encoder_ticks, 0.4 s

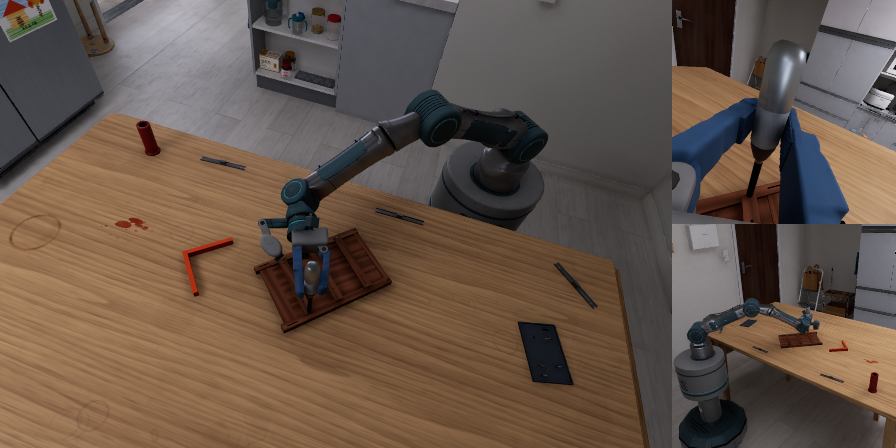R joints 47 61 59 97 71 59, 752 -427 162, 91 40 -6, 40 -92 0, 29. Torso joints 11. Base. Camera 1111 -303 887, -60 -13 -79, -32 94 9
2580,2746,2721,3151,2857,2719,29,11,0,0,2048

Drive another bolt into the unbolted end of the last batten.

2580,2749,2718,3147,2856,2721,0,11,0,0,2048
